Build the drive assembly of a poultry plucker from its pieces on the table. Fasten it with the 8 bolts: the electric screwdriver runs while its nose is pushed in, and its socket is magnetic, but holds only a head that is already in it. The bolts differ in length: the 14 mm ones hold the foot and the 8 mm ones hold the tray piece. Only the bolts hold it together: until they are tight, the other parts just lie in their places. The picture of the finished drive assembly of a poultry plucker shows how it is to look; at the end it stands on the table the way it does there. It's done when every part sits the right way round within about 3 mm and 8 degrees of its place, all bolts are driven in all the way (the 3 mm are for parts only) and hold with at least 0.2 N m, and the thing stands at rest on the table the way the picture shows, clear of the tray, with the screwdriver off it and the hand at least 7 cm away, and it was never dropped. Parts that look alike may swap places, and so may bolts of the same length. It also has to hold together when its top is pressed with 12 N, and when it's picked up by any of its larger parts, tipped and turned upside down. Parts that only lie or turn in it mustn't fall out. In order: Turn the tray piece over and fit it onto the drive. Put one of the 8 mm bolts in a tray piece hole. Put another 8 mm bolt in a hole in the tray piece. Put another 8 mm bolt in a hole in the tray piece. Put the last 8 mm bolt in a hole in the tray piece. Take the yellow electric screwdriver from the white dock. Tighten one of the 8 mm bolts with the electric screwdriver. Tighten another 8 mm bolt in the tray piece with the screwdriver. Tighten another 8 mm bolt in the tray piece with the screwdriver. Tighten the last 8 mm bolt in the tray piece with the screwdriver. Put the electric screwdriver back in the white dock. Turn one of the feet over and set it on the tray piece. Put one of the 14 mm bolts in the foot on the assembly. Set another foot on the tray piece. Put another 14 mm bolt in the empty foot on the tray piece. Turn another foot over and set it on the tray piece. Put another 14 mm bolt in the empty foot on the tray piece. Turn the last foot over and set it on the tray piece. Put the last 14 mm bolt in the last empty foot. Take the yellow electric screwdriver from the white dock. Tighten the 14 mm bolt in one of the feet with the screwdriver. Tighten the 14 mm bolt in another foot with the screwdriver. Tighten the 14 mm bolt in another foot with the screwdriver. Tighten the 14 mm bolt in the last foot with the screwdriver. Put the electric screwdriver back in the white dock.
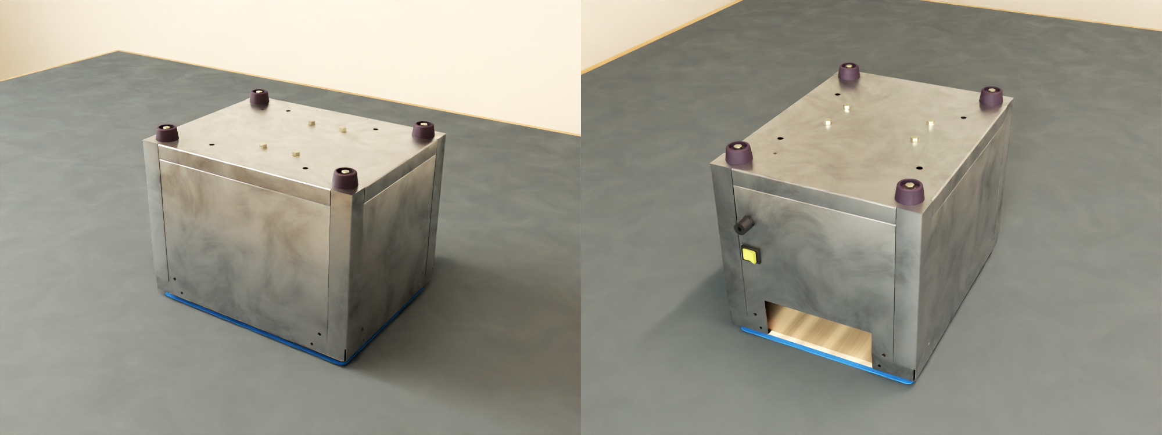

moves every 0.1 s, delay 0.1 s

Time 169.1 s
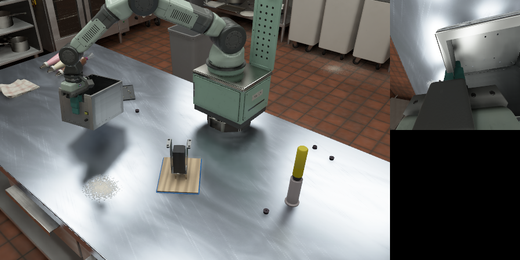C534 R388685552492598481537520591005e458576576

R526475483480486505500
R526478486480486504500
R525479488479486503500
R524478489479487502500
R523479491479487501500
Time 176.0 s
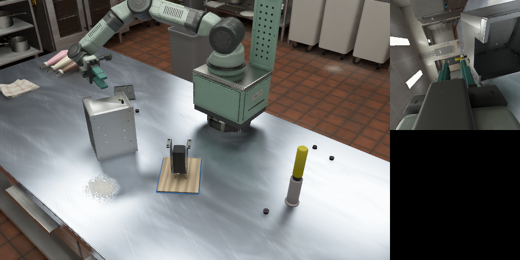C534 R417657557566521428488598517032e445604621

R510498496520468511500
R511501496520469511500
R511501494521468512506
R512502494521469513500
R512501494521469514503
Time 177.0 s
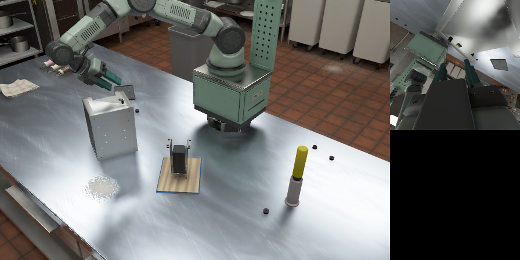C534 R428657552558569543419552526047e452587576

R512501494518474522503
R513500494518475524500
R513500495517476525504
R513500495515477527500e531482473
R512501495513478528503
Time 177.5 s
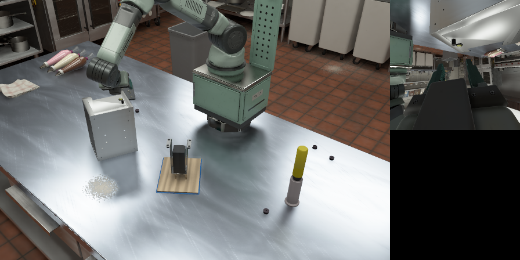C534 R435657550499561580401508493054e468573559

R512502494511480529500
R512503494508483528500
R509504495505488521500
R505506497502493512500
R503505499501497506500
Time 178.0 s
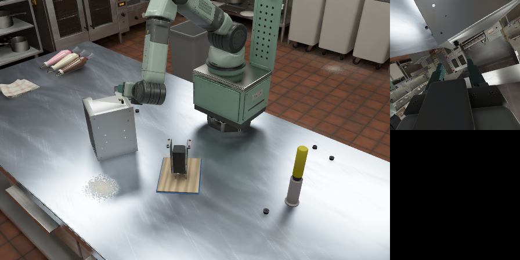C534 R440659547450536579414466462057e482571544

R501502500500499502504
R500500500500500500500
R500500500500500499497
hold
hold
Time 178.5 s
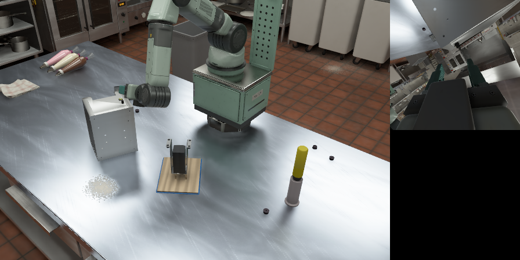C534 R440660547449535579415465461058e482571544

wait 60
R500500500501501501503
R498502503505503503500
R496505506510504505493
R494507508514506506500
R492509510517507507490
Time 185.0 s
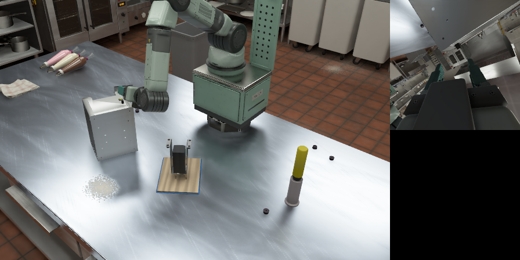C534 R439661549451524584415464461061e480579539

R489513512515506507500
R488515513511504505500e495532485
R491513510506502503500e501521488
R494510506
R496506503500500500500e501505497
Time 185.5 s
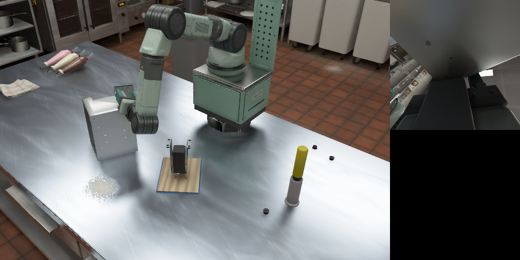C534 R434667554458503590415464461051e478592532

R498504502
hold
R500501501500500500460
R499500500500500500460
R499500500500500500460
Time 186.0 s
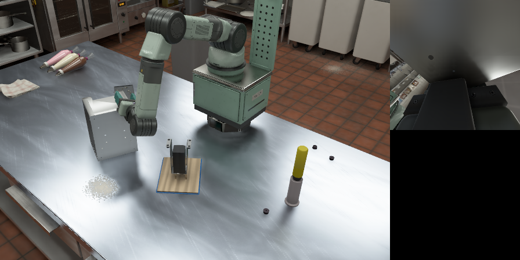C534 R433669555458502591415464461040e478594531

R501501500500500500490
R501501501500500500490
R501501500500500500490
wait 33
R500498500
R500492501499500499500
R497485501498500496500
R491479502497501493500
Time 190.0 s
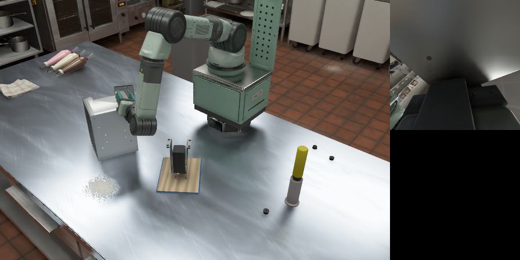C534 R433668555457503590415466461039e478593532

R486476503496501491500
R484476504495501489500
R485475504495502488500
R486472505495502488500
R489468503495502492500
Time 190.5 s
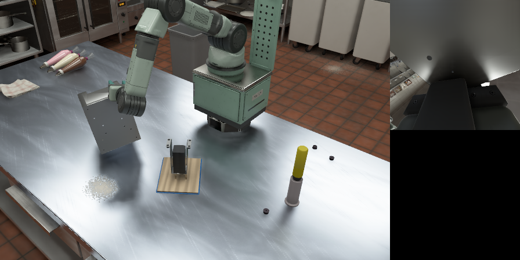C534 R426655557463520591407485465039e477576544

R494463501496502496500
R505464494496502498500
R516467487495504499500
R525474482493506499500
R530481481492508499500
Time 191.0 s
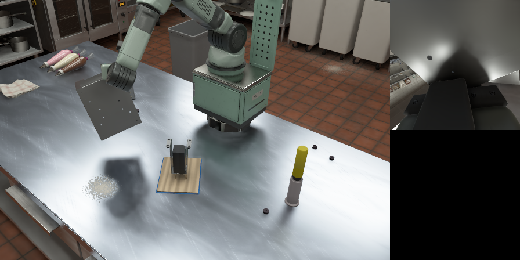C534 R427639555469529590405491470039e482566550

R534484479492509500500e510490504
R534486478492509500500
R534487478491509500500
R534488478491509500500
R536489477491509500500
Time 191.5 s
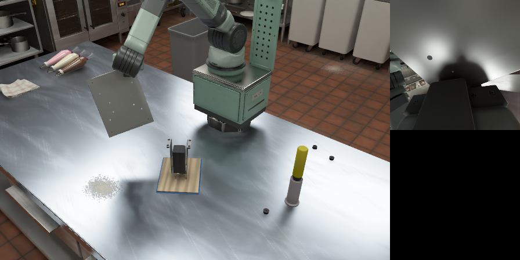C534 R444631544483543589401491486039e488560551

R536491476491508500500
R536491476491508501500
R535490476491509501500
R536490476490509502500
R537493477490509502500
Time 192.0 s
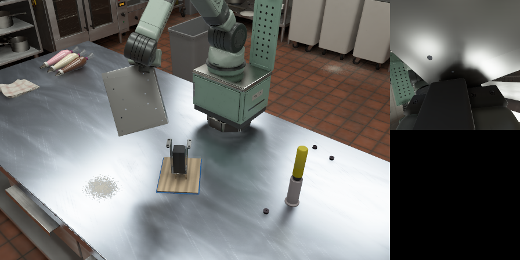C534 R466625531499557582401491505039e496556551

R537495477491508502500
R536495476491508502500
R536496474491508502500
R534499476491508502500
R533507477491508503500
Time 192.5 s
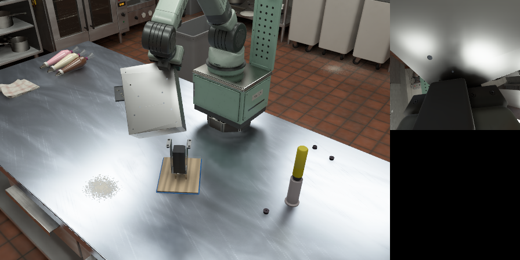C534 R486623519509568572403490521039e503554549

R531516478492507503500
R521526484494505502500
R510534491
R503539496
R502541498497500502500
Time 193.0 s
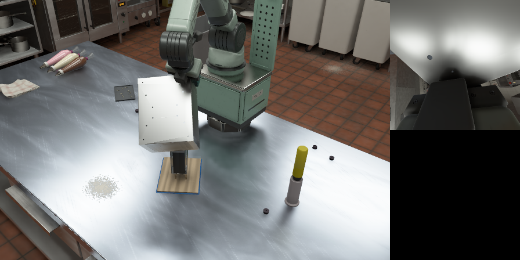C534 R497636511514574565405491531039e504558544

R502541500496500502500
R501540501495501502500
R502538502494501502500
R503537504492501503500
R505534507490501504500
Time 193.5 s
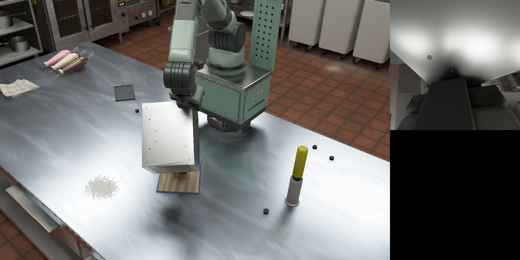C534 R498656512514577562406491532039e501562540

R505529510489501504500
R505525512488501504500
R503523512487501504500
R503522512487501504500
R503522511487501504500
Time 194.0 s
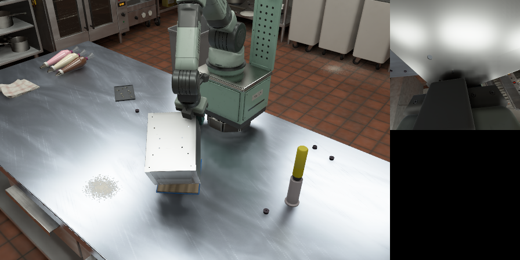C534 R501673517511588547407493535039e502559543

R504522510487501505500
R504522509487501505500
R504521508487501504500
R504519507488501504500
R504517506489500504500
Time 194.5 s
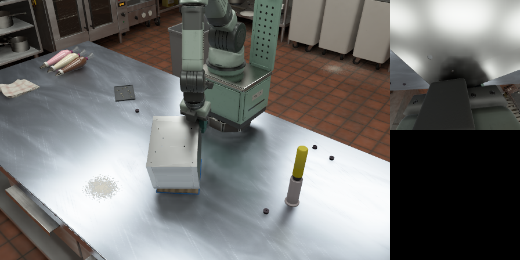C534 R503687523506597525408496539039e503557545

R503516505489500504500
R502516504490500503500
R501514504491501503500
R501512503491500503500
R501512503491500504500
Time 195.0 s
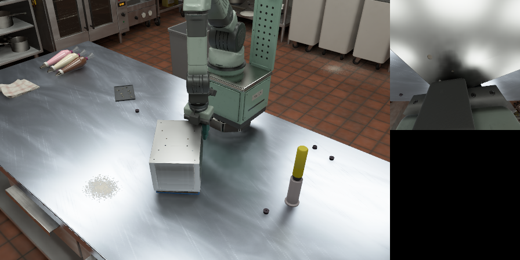C534 R505696526502599510408498540039e505559541

R501511503492500503500
R501510502493500503500
R500507501494500503500
R499505501
R498503500496500502500
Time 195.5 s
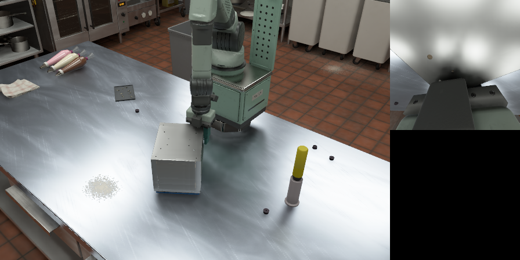C534 R505702528499600500408499540039e509562536

R499504500495500502500
R499502500495500502500
hold
R499498499
hold
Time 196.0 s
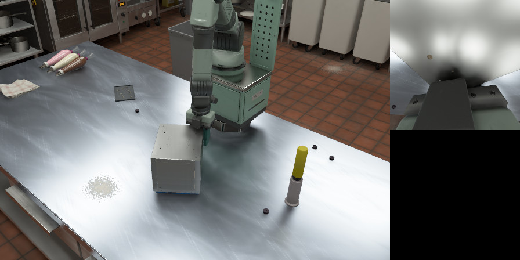C534 R505704528499600497408500540039e510564534

hold
hold
hold
R499498499497500501500
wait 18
R500498499
R500499499
R500499499
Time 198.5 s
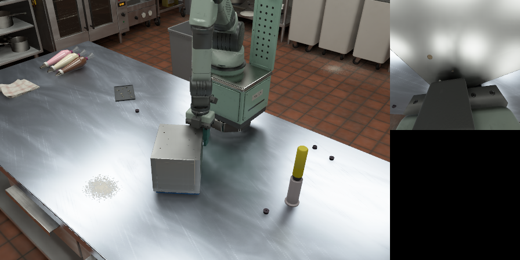C534 R505704528499600496408501540039e510564534

hold
R500498499498499502500
hold
hold
hold
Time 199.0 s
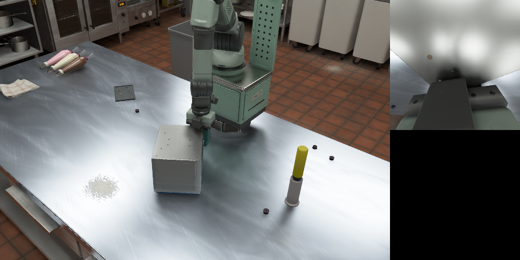C534 R505705528499600496408500539039e511564534

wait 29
R499499499
R499500499
R499501499
R500501500
R500503500501500500514
R500503500501500500512
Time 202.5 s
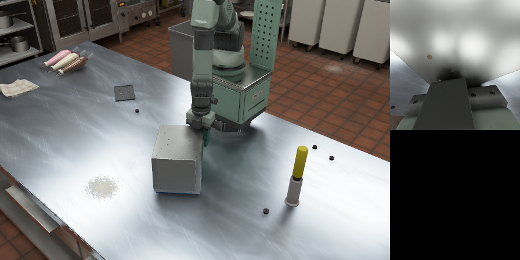C534 R505705528499600496408501539043e511565533

hold
hold
R500500501
R502497505
R504492508
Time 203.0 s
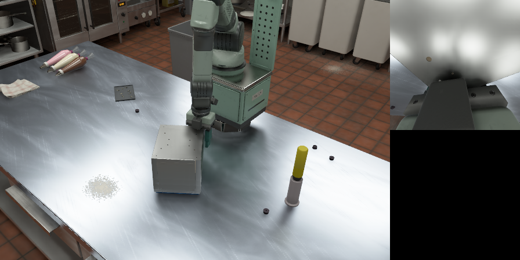C534 R505705529499600496408500539051e511565533

R503483507
R501474505
R501468503
R502465501500500500504
R500462499499500500500
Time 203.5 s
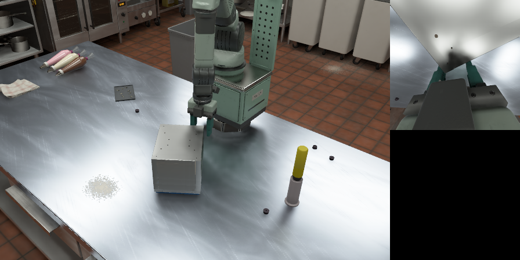C534 R507691531498600496408500539051e512552548

R498461497498500500512
R498463495497500501500
R498467493496500502503
R498476495496500502500
R499485497
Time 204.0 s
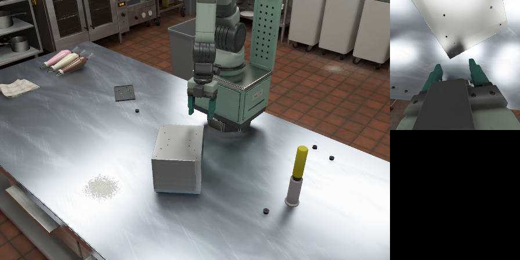C534 R506673528496599489408500539066e515541569

R500494499
R500498499
hold
hold
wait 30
R500496500
